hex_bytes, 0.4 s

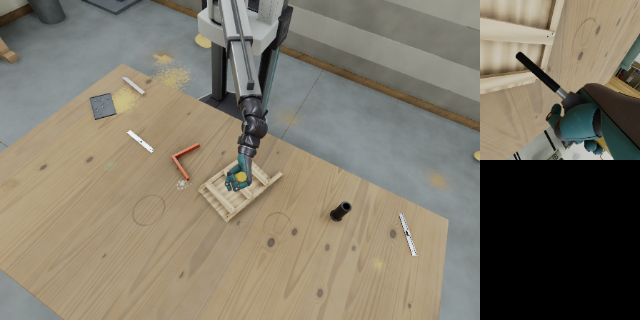R 5 790 387, -79 30 -53, 60 53 -60, 0, tips 36 64 102, 19 32 73, 5 28 74, -9 26 68, -20 27 68. Base. Camera 943, 6 84 54, 100 -7 0

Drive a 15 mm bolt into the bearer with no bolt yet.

9EB43C9B392E8546E9FFF80080080080080080080080080080480C7FF7F47FF7FF800800800
